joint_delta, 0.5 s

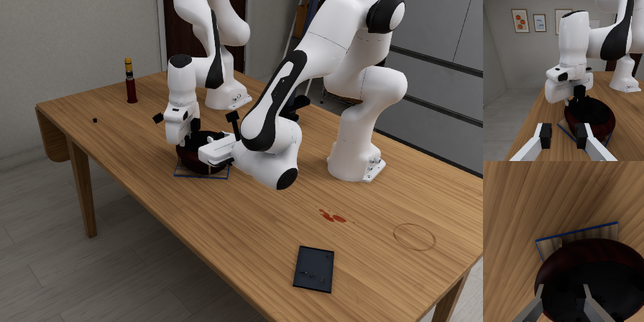R joints 21 23 17 124 -11 36 -76, 497 -12 115, -1 -1 -100, -85 -53 2, 24. L joints -28 20 22 134 80 87 29, 530 205 229, 0 -100 -1, -100 0 0, 27. Camera 1236 1090 859, -57 -63 -53, -75 66 3

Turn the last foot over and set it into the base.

R453420477568546505550504
